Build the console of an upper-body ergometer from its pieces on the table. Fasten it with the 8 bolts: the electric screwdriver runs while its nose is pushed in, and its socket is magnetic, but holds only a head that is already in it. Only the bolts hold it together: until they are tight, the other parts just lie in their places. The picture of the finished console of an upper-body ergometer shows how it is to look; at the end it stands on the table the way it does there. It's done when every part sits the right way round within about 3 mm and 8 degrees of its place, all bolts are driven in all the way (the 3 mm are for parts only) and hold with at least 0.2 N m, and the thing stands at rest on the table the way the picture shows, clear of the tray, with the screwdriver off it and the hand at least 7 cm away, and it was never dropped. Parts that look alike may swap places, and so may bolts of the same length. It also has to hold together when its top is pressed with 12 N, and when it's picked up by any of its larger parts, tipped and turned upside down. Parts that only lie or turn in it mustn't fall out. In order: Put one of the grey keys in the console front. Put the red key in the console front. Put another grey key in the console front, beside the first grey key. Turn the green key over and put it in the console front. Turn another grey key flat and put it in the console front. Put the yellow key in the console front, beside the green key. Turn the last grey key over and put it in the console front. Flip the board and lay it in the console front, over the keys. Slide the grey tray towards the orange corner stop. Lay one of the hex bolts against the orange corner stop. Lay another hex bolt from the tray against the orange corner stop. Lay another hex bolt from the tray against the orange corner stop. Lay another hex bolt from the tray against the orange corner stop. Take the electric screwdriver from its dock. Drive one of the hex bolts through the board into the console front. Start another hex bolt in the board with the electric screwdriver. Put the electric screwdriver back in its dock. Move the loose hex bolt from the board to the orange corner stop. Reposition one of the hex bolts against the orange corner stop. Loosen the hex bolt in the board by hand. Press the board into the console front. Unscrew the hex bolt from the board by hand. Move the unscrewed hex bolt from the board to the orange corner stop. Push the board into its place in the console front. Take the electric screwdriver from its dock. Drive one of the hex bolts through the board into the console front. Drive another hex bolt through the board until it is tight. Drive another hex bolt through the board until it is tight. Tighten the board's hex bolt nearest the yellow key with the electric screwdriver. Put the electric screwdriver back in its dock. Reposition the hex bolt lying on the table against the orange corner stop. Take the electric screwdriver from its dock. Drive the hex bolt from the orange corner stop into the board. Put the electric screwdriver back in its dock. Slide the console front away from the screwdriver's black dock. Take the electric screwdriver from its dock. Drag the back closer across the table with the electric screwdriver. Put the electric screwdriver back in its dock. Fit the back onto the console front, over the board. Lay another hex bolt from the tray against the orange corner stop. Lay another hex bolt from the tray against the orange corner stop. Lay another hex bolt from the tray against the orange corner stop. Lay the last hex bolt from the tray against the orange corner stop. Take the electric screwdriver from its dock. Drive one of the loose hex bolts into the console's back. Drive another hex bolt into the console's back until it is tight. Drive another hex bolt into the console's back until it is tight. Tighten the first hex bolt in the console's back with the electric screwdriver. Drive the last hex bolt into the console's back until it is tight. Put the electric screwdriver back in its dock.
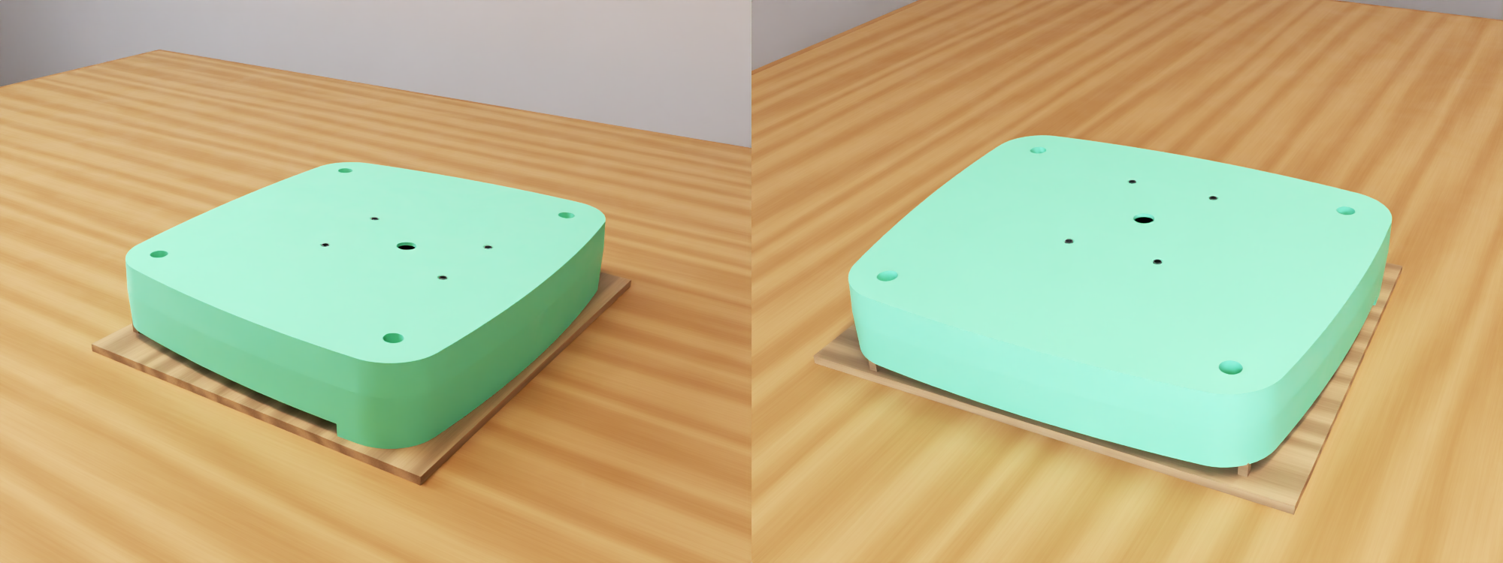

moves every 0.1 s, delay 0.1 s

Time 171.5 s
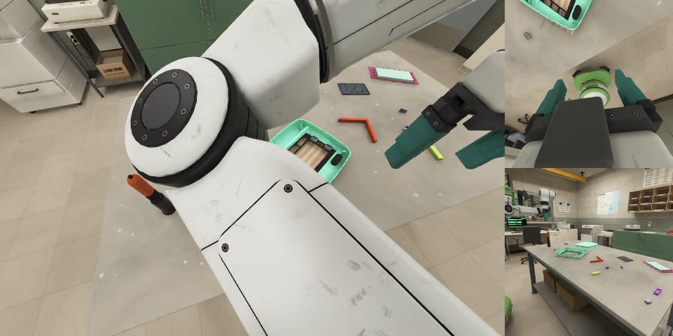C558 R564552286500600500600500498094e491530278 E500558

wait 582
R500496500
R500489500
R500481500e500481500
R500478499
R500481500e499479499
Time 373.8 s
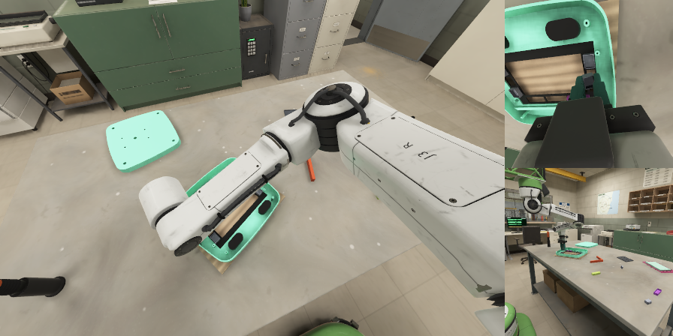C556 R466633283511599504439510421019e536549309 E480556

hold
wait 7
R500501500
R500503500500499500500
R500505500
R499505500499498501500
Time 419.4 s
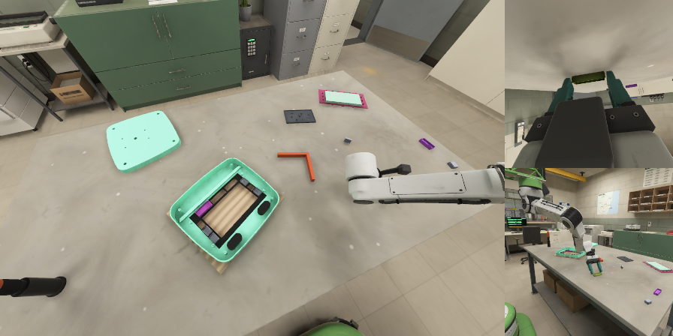C556 R611643318570571507490501600069e622549271 E480556

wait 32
R500500500500500500506
R496492499
R492480499
R489475499
R489478499
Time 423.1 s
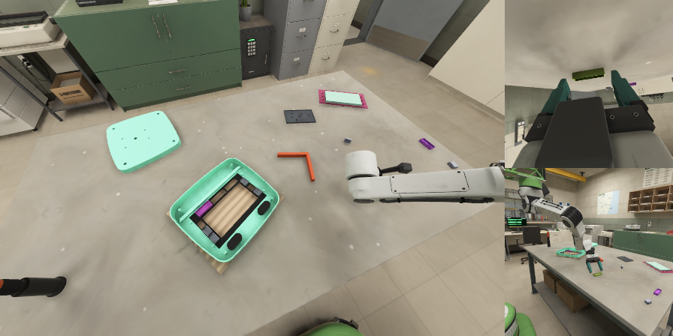C556 R610639318570571507490501599081e623547271 E480556

R492486499
hold
hold
hold
hold
hold
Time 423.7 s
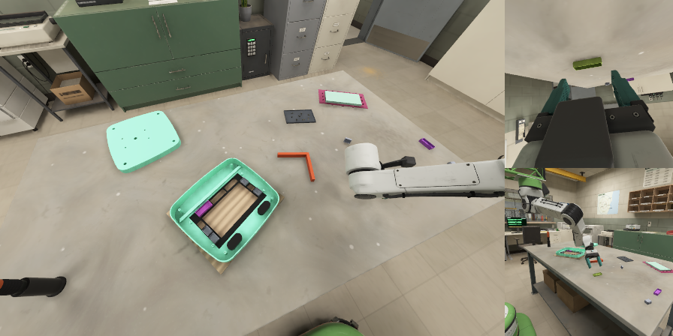C556 R607633318570571507490501600081e623544272 E480556

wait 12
R500500500500500500494
R503505500
R506512501
R508516501501500500504
R507516500
R506513500
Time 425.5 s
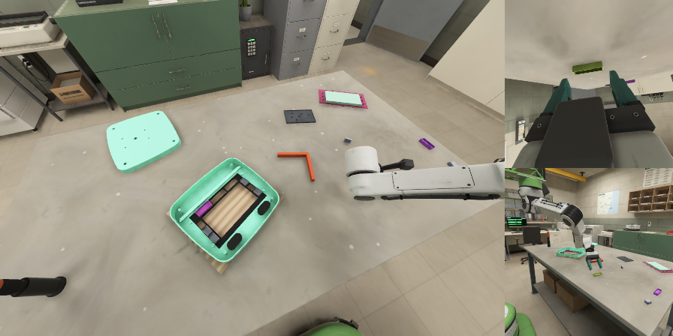C556 R609638318570571507490500600075e623548271 E480556

R504510500500499500500
R504508500e499501502
R503507500
R502504500
hold
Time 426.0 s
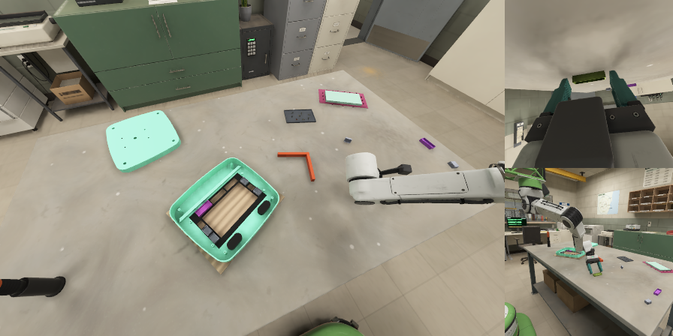C556 R618641321570571508488500599075e629547274 E480556

hold
hold
hold
R500500500500500500479
hold
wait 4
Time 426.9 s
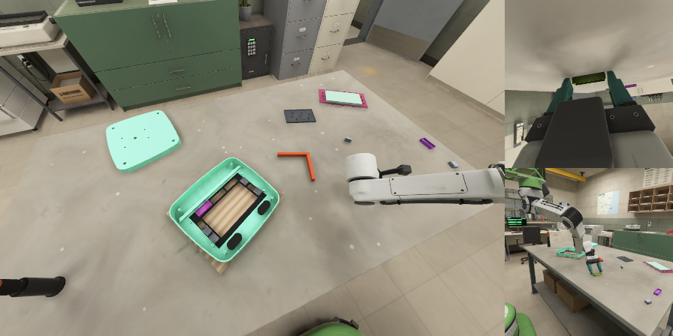C556 R618641321570571508488500599058e629547274 E480556

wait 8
R500499500500500500521
hold
hold
hold
hold
R500500500
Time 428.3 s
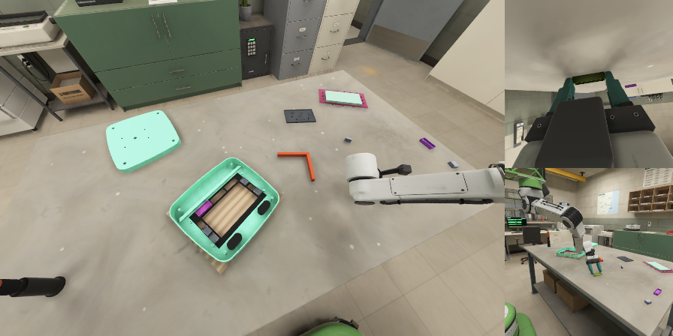C556 R618641321570571508488500599069e629547274 E480556

hold
hold
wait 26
R499497500500500500506
R495487499
R492477499
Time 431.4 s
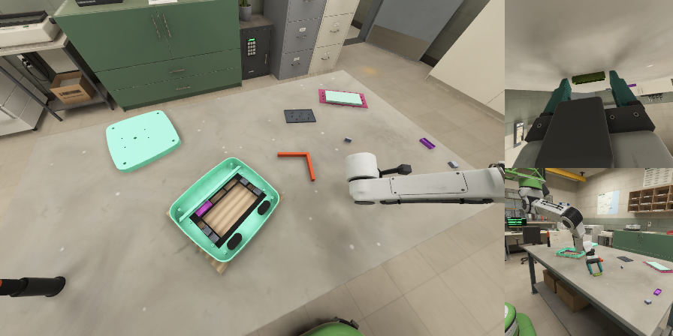C556 R617639321570571508488500599078e629546274 E480556

R491475499
R491480499
R494489499
hold
hold
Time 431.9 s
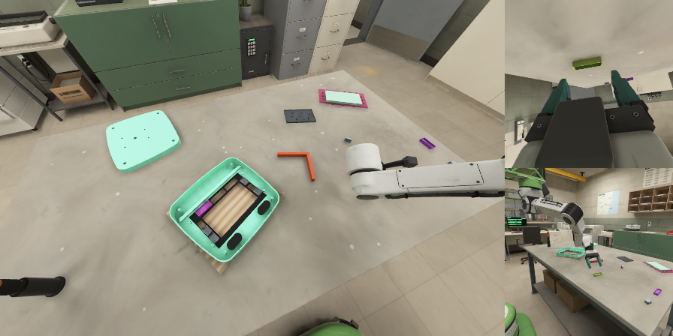C556 R613631320570571508488500599081e630542274 E480556

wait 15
R501500500500500500494
R503506500
R505512501
R507516501
R508516501
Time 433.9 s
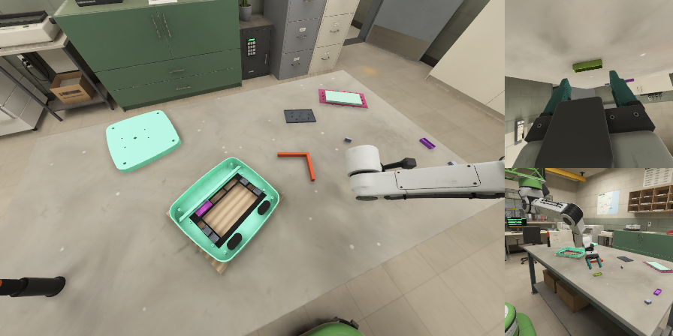C556 R615635321570571508489500599075e630544274 E480556

R506514500
R504510500
R504507500
R503506500
R502504500
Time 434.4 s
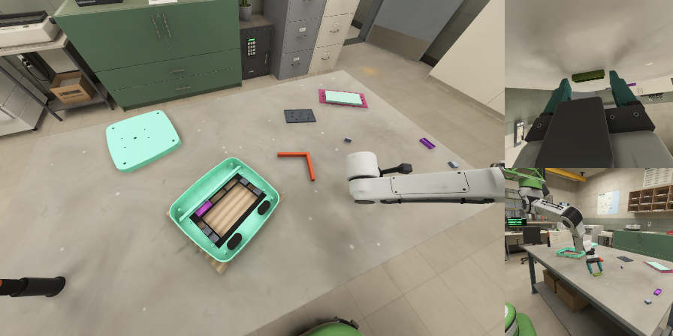C556 R618641321570571508488500599075e629547274 E480556

hold
R500500500
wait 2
R500500500500501500479
hold
R500499500500500500500
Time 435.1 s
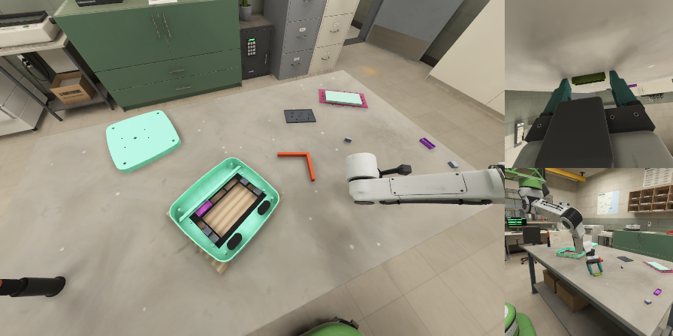C556 R618641321570571508489500599075e629548274 E480556

hold
hold
R500500500
hold
hold
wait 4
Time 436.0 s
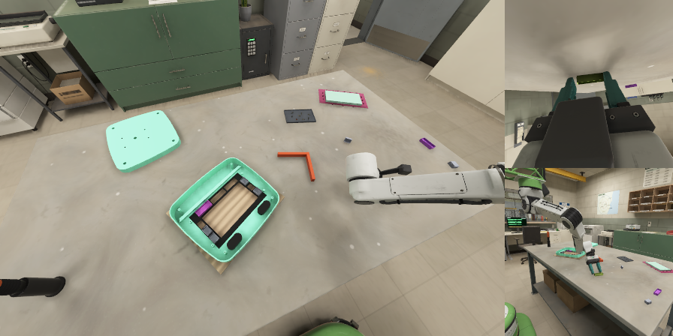C556 R618641321570571508489500599054e629547274 E480556

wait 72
R498493499500500500490
R494482499499499501500
R493479500495494503500
R498486501489487508500e511484489
R502495502485482511500e516494478
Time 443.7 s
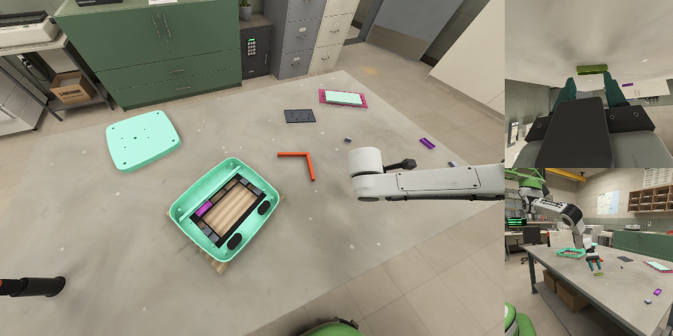C556 R616635321566575508480507598048e632542272 E480556

R504498502484480512500e516498474
R503499503485479512500
R504498503486479513500
R504498503486478513500
R504497502487477513500
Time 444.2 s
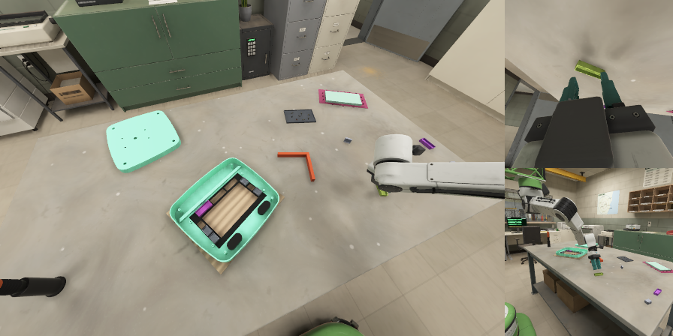C556 R612636320544589506443523579044e631536261 E480556

R503498502489476513500
R503498502490476513500
R503498502491476513500
R503497502492476513500e505493488
R504497502494475513500e507501484
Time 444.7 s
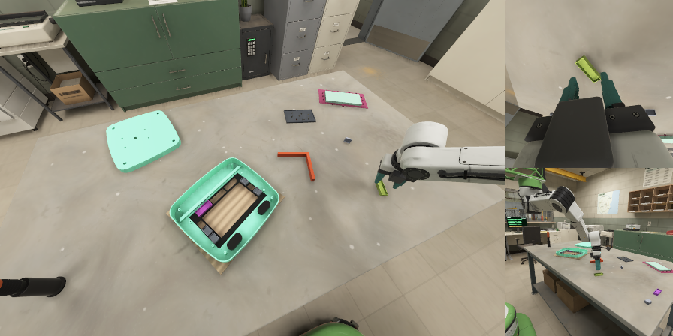C556 R620633323523597504413518546044e640527261 E480556

R503498502495475513500
R502499501495477512500
R502496502496482510500
R501498501498488507500
R500499500
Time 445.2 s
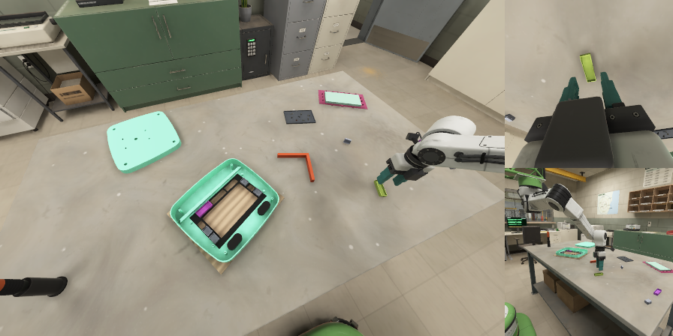C556 R615635322500600501400500509044e635527253 E480556

hold
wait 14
R500500500500500500466
R499504499
R497510498
R495514498
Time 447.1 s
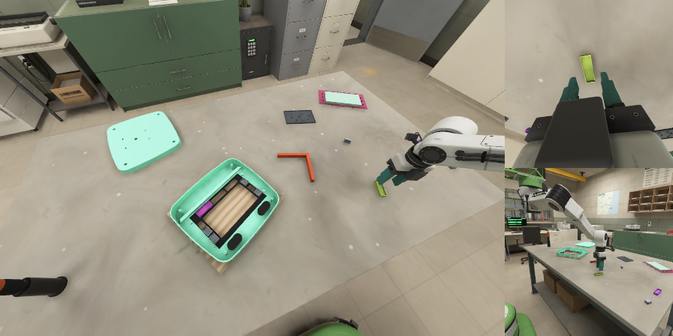C556 R614636321499600500400499508043e635528253 E480556

R495514498
R495514498
R497513498
R498512499
R500511500
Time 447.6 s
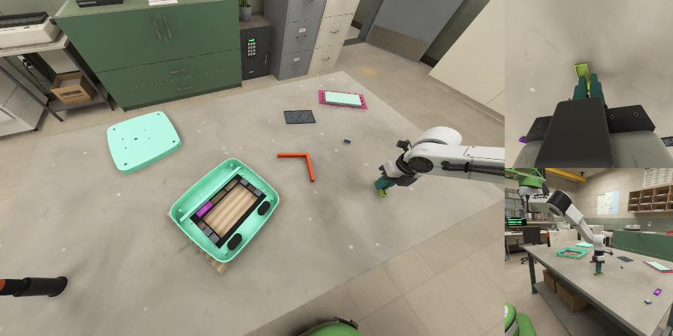C556 R612644320499600500400499508010e634535254 E480556

R500507500
hold
hold
R500500500
hold
R500500500500500500491
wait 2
